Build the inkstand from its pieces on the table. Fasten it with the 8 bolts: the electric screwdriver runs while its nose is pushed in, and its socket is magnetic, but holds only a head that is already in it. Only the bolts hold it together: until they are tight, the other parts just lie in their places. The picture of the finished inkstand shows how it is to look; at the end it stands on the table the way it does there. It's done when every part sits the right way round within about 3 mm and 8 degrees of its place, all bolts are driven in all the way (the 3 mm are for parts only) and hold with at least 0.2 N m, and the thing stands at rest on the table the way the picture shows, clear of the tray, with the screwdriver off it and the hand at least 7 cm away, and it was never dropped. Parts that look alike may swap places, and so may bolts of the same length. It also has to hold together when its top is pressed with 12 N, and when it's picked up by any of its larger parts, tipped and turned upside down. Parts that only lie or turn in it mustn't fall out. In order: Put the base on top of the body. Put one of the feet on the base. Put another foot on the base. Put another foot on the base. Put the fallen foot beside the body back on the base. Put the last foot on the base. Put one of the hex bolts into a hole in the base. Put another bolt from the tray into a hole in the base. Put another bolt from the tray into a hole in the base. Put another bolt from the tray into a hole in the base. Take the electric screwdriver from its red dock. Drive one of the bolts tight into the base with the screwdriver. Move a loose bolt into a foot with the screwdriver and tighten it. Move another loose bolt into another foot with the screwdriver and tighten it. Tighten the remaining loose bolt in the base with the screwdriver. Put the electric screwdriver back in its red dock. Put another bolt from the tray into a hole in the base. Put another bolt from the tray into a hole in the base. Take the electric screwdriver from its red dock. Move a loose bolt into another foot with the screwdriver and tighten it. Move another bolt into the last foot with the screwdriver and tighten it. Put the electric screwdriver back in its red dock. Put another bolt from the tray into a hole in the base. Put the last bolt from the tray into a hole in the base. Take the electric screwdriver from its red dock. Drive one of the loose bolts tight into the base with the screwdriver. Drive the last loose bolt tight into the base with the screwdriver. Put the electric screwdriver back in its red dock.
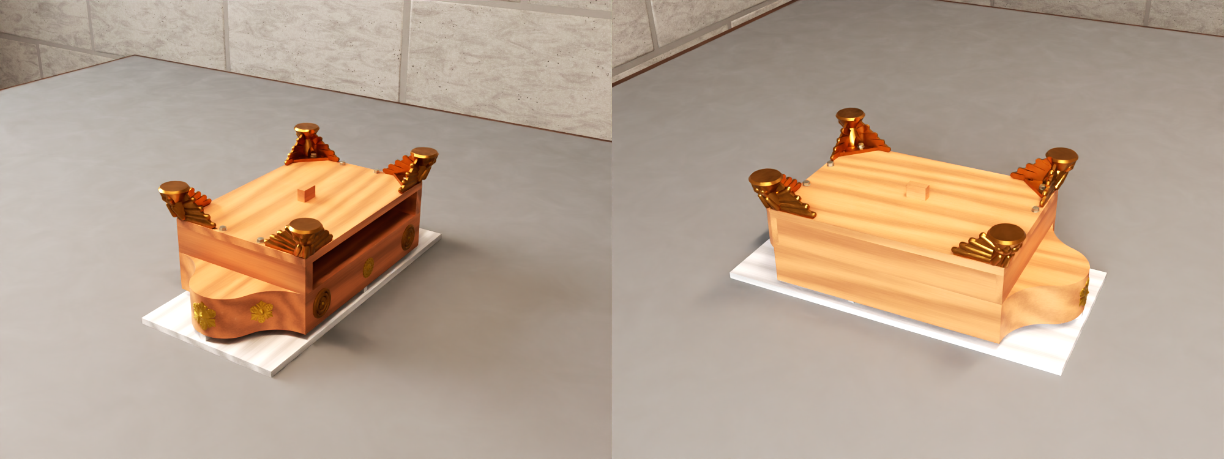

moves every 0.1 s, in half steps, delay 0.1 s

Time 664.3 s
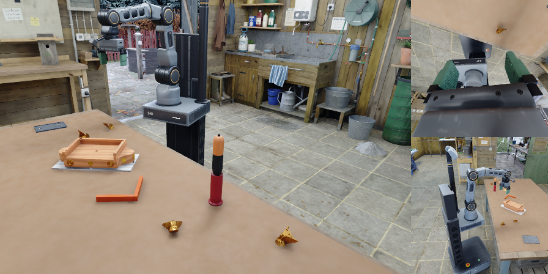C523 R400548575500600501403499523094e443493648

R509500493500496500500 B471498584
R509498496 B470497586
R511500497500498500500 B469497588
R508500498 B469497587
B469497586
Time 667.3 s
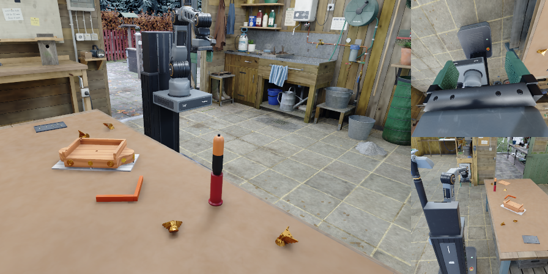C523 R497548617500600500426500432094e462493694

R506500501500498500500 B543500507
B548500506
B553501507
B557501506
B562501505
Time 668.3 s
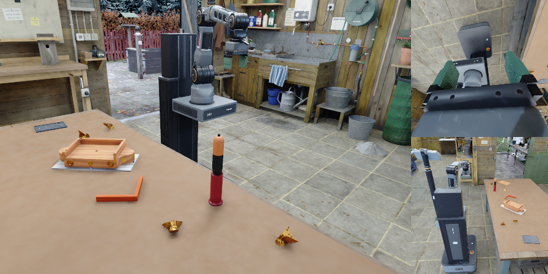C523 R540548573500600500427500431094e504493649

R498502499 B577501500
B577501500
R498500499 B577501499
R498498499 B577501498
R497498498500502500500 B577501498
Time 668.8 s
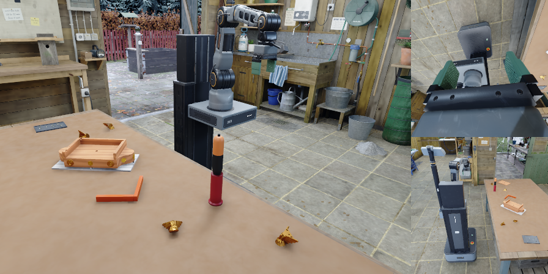C523 R567548544500600500427500431094e531493620

B575501498
B573500498
R497500501 B571500498
B568500498
R500500500 B565500500
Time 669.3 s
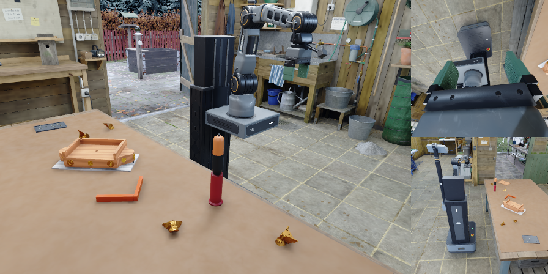C523 R592548515500600500427500432094e557493593

B561500499
R502500501 B557500500
B552500500
B547500500
B542500500
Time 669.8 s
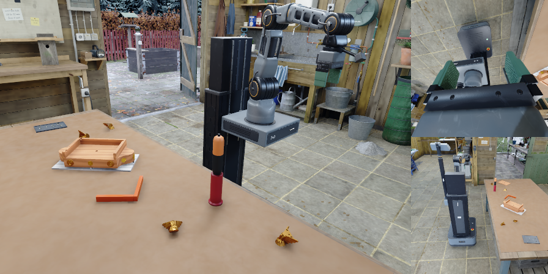C523 R612548495500600500427500432094e577493572

B537500500
B531500500
B525500500
B519500500
B513500500
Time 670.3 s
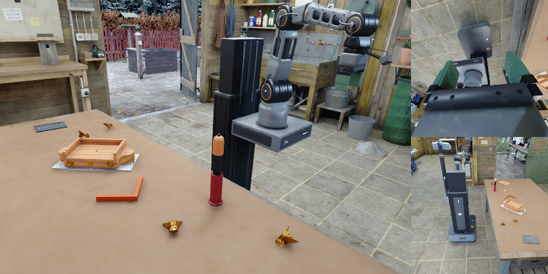C523 R622548483500600500427500432094e587493560

hold
hold
hold
hold
hold
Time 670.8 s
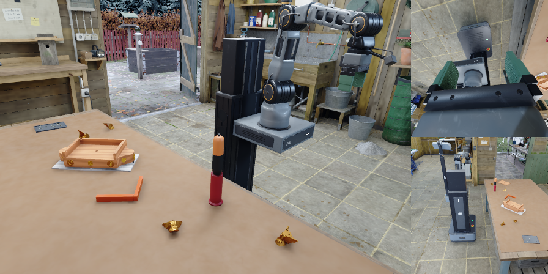C523 R623548482500600500427500432094e588493559

hold
hold
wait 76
B500500499
R497500498 B502500495
R491500495500502500500 B504500488
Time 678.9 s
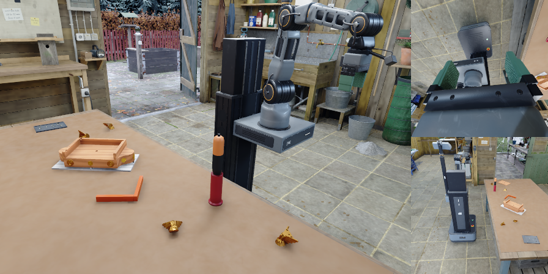C523 R623548482500600500427500432094e588493559

R485500491500506500500 B506500479
R478500489500508500500 B508500472
R476500490500506500500 B511500465
R479500492500506500500 B513500459
R479500492500506500500 B515499453
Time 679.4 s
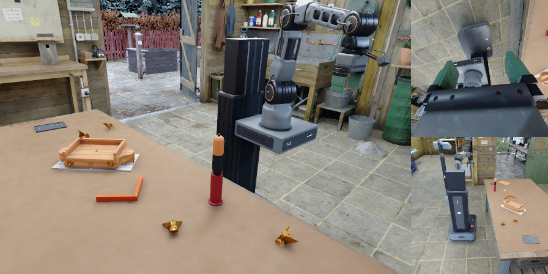C523 R612548473500600500418500443094e589493554

R478500494500506500500 B516499447
R478500494500506500500 B518499441
R481500496500506500500 B520499436
R480500498500506500500 B522499432
R482500499 B523498427
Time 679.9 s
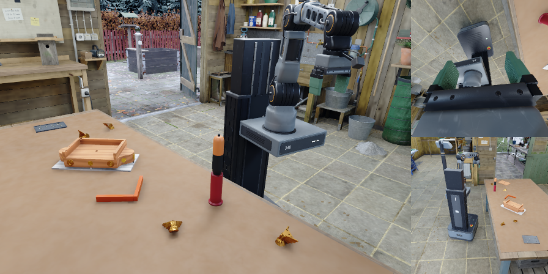C523 R590548460500600500406500466094e588493543

R484500500500504500500 B524498422
R484500500500504500500 B525498420
R487500502500504500500 B526498418
R490500501 B527498415
R492500502500502500500 B528498412
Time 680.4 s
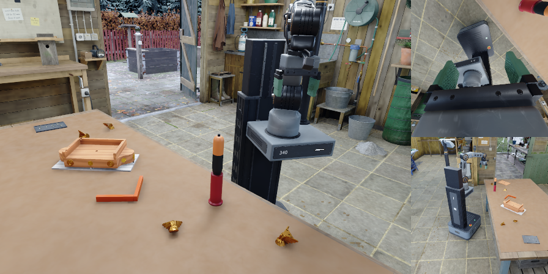C523 R560548451500600500400500497094e585493530

R492500502500502500500 B528497412
R493500503 B528497411
R496500502502502501500 B528497412
B527497415
R501500498500500500500 B527497415
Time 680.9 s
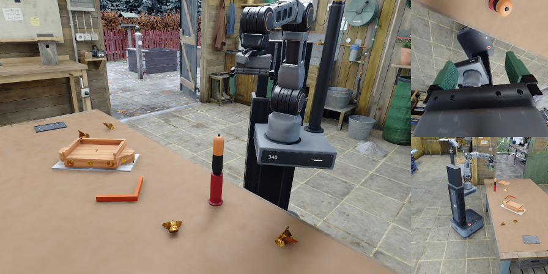C523 R527548451500600501405500531094e577493517

R501500498 B527497416
R504500498500498500500 B526498419
R505500496 B525498421
R505500496500498500500 B524498424
R504500493500498500500 B523498427
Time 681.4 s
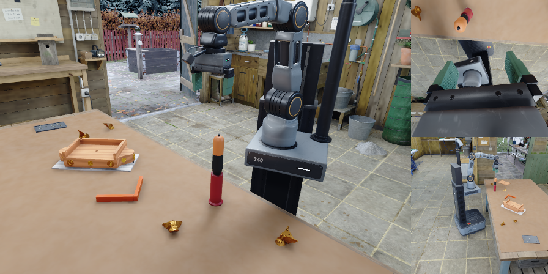C523 R500548459500600501418500557094e567493507

R506500490500496500500 B521498433
R509500489499496502500 B519498437
R509500489499496502500 B518498442
R508500486500496500500 B517498448
R508500484500494500500 B515498455
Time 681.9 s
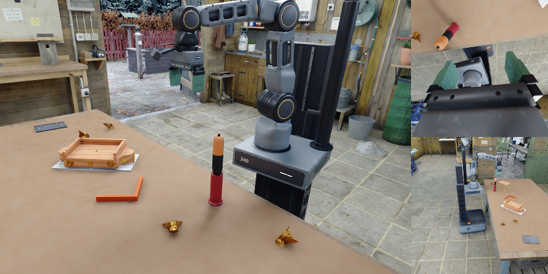C523 R482548468500600500431500572094e558493503

R509500482500494500500 B512499460
R510498483500494500500 B510499466
R509498482500494500500 B508499472
R510500480500494500500 B506499479
R510500480500494500500 B504499487
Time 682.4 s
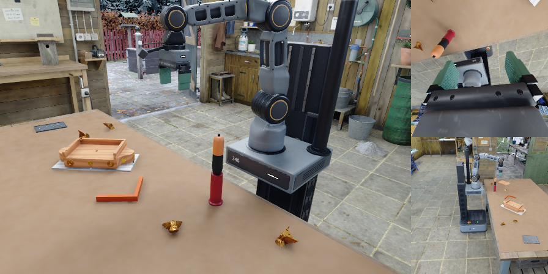C523 R474548471500600501436499577094e553493501

R511500478498494499500 B502499493
R509500477498494499500
R508500484500496500500
R506500490500496500500
R503500495
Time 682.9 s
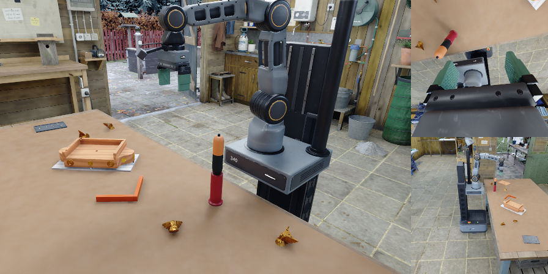C523 R475548467500600500434500575094e553493500

hold
hold
R501500498
hold
hold
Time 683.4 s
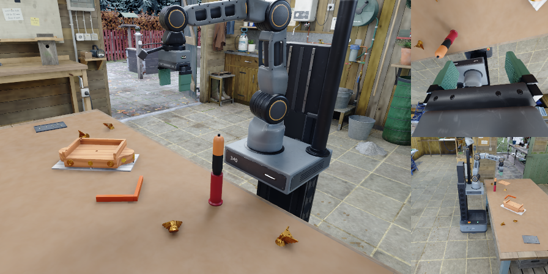C523 R476548466500600500433500574094e553493500

hold
B500500500
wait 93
R502500504 B502500501
R508500510 B505500502
R512500514 B509500504
R516500516 B511500506
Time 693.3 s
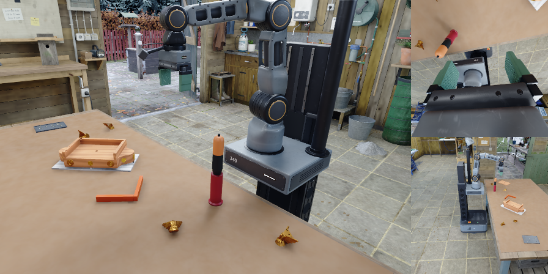C523 R476548467500600500433500574094e553493500

R516500519500502500500 B512500507
R516500519 B512500507
R512500519 B511500505
R508500514 B509500504
R504500512500502500500
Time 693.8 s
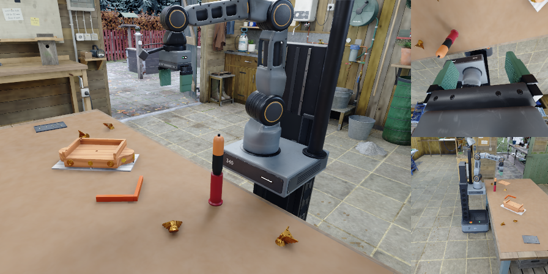C523 R476548466500600500432500574094e554493498

R500498507
R499498506500502500500
R498500503
hold
hold
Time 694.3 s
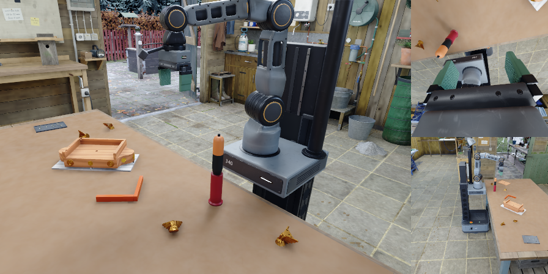C523 R476548466500600500433500574094e554493497

hold
hold
hold
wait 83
R501502494500498500500
R504508486500492500497
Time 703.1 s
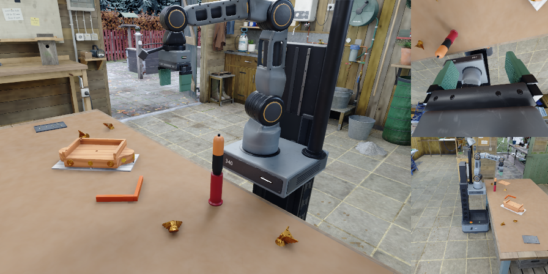C523 R476548466500600500433500574094e554493497

R509516470500484500500
R513524454500476500494
R522534436500468500500
R530542420500458500492
R535548411500452500500
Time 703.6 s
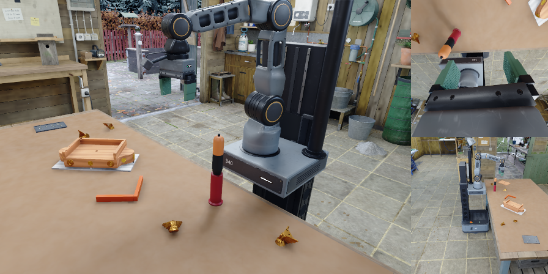C523 R480555453500600500417500556084e552493496

R535550407500450500496
R534550404498450499500
R535552402498448499496
R537552403497448501500
R538552402497448501497
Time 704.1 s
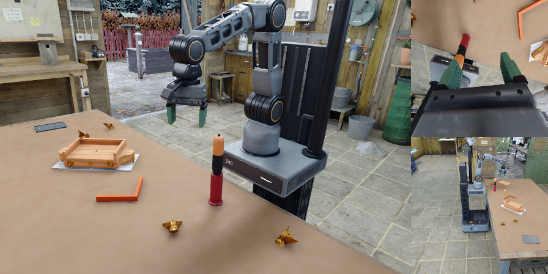C523 R490569428500600501401500513076e545494487

R536550401500450500500
R534550401500450500497
R535552402498448499500
R534552404498448499496
R535552402498448499500
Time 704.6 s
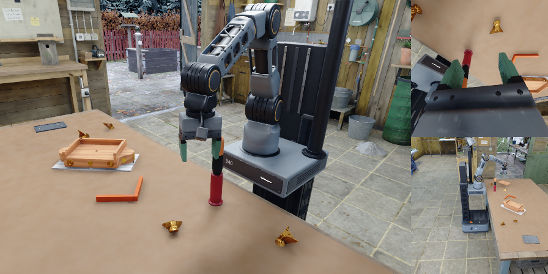C523 R499582403500600501405501467066e539499470

R535552402497450501496
R536552401497450501500
R535552402500448500497
R534552401500448500500
R534550401498448499496
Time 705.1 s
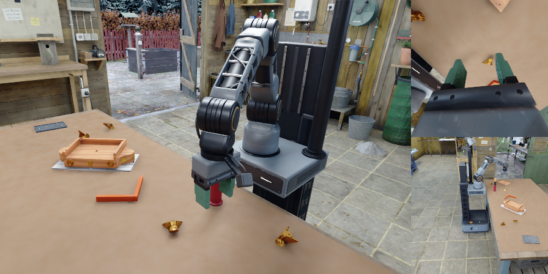C523 R508595378500600502430501429060e537512450

R534550401497450501500
R534552401497450501497
R533554403498450499500
R532554405498450499500
R530554415500456500500
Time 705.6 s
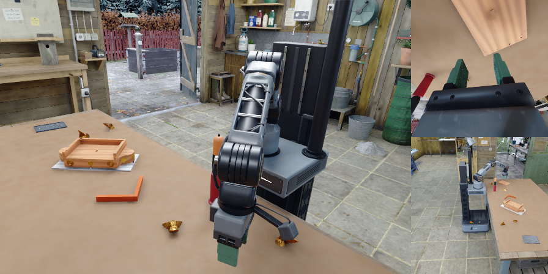C523 R517609353500600501468501405053e538533431

R524552433499464502497
R519550453497472501500
R511546469498482499500
R507542485498490499500
R501536494
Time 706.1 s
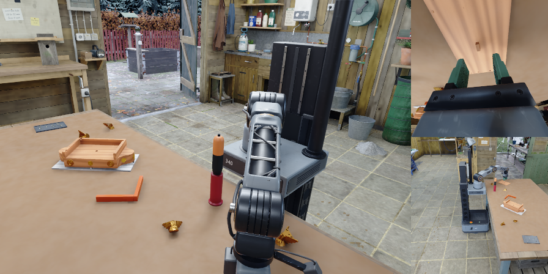C523 R522621342500600501490501401050e539554423

R500524500
R500516500
R500508500
hold
hold
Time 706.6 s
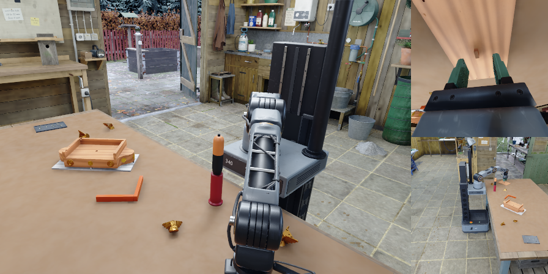C523 R522625342500600500490500401050e539555422

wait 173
R500502500500500500496
R499506502
R501510503500500500485
R504514505
R507520504500500500483
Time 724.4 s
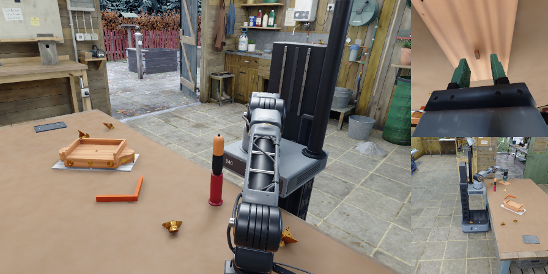C523 R523627342500600501490501401034e539555422

R504524505
R504524505500500500495
R503520502
R502516501
R500512500
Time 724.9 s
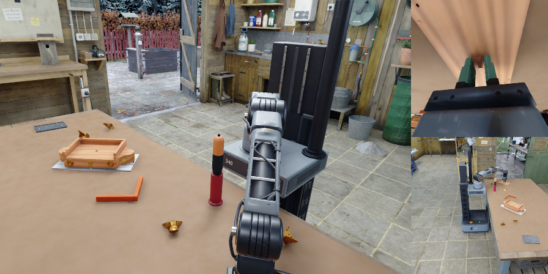C523 R524633343500600500490500401021e540556422

R500506500
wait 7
R500500500500500500479
hold
hold
hold
hold
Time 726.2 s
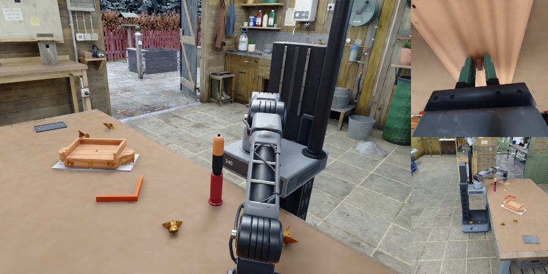C523 R524633343500600500490500401017e540557422

hold
hold
hold
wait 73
R499496502
R499492502
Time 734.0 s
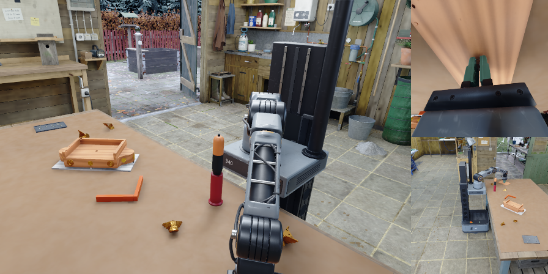C523 R524633343500600500490500401007e540557422

R500480500
R500468500
R500452507
R499438518
R499424532
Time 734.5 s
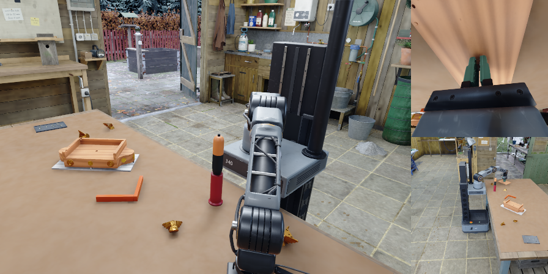C523 R524626344500600500490500400007e540548424

R500416542
R502410555
R500408566
R501406573
R502406574
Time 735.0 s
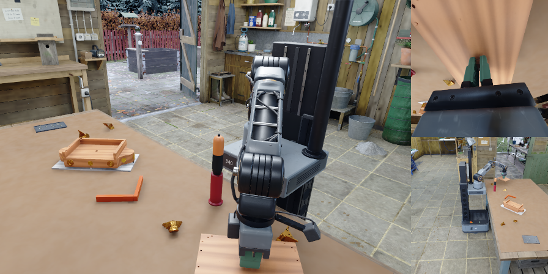C523 R524604357500600500490500401007e541523437

R502410574
R500412577
R500416582
R502420585
R502426590
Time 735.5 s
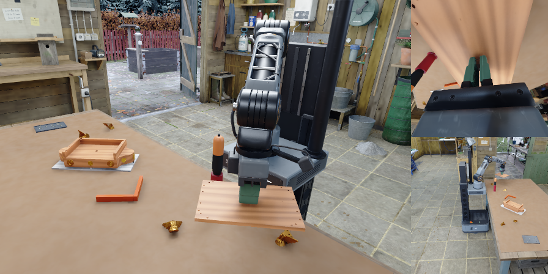C523 R524582377500600500490500401007e545504458

R500430593
R500440598503502499500
R502448602
R503458604
R503464604
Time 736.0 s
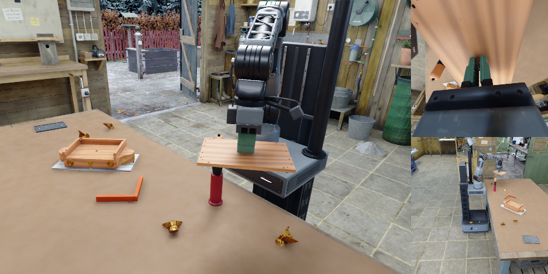C523 R524566402500600500489500401007e550494483

R503476595
R504484579
R503492558502500501500
R501496538
R500498519
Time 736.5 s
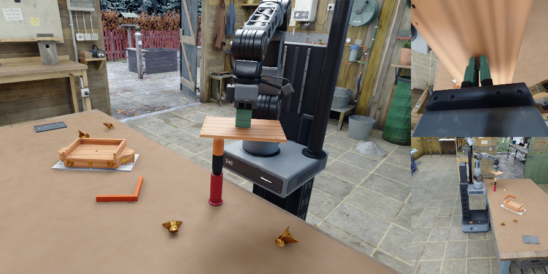C523 R525561423499600501489501401007e556493500

R500498507
hold
hold
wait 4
B499500498
R496500502500502500500 B498500493
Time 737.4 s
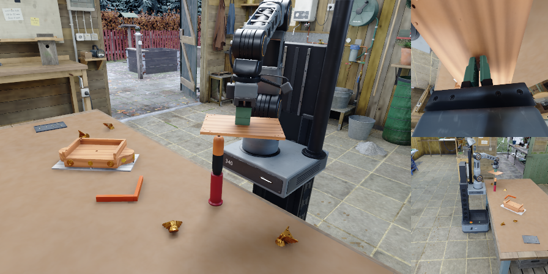C523 R525561424499600501489501401007e556493501

R490500505500504500500 B496500485
R483498509500506500500 B493500477
R482498510500506500500 B490500469
R483498513500506500500 B488500463
R481500512500506500500 B487501457
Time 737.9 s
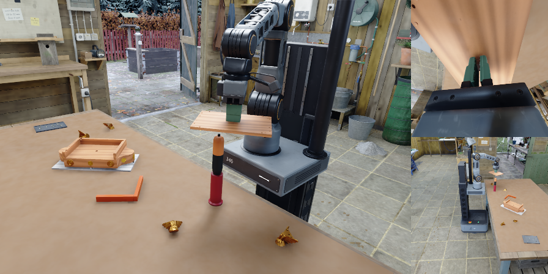C523 R518561433500600501476501403007e559493504

R481500512500506500500 B485501451
R483498513500506500500 B483501445
R487498513500506500500 B481501440
R487498513499506502500 B479501434
R488500512500506500500 B478501430
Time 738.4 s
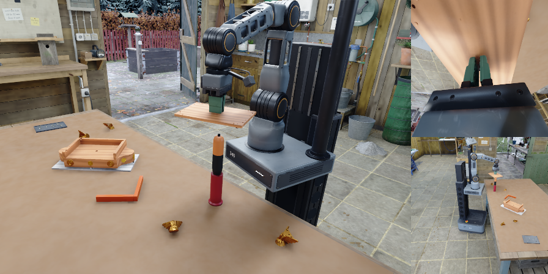C523 R507561454500600501452501412007e566493512

R490500513500504500500 B476502425
R490500513500504500500 B475502421
R493498512500504500500 B474502418
R497498510500504500500 B474502417
R495500509 B473502413
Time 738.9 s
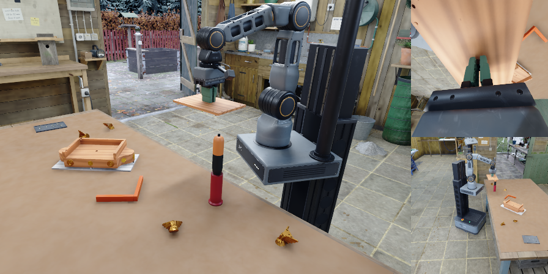C523 R503561483501600501427501432007e578493519

R497500510502502501500 B472503412
R499498506 B471503411
R500498504500502500500 B471503411
B472503413
R499500497 B473503414
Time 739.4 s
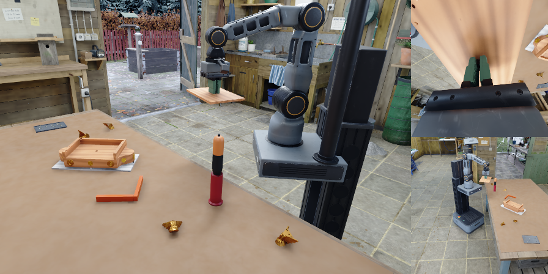C523 R511561515501600501408501460007e593493523

B473502416
R500500493500498500500 B473502418
B474502419
R500498496 B475502420
R499498495500498500500 B477502425
